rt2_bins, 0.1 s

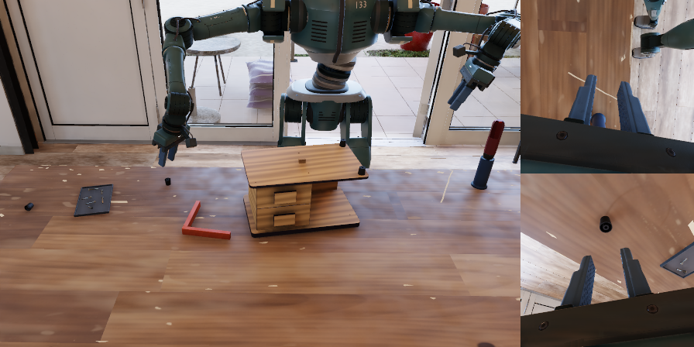R 418 -534 92, -16 -29 -94, 87 -49 0, 32. L 399 303 277, -6 -37 -93, -99 17 0, 26. Base. Camera 1563 -218 753, -85 -2 -53, -3 100 0

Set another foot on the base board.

0 129 128 118 112 137 127 181 128 128 128 128 128 128 194 128 128 128
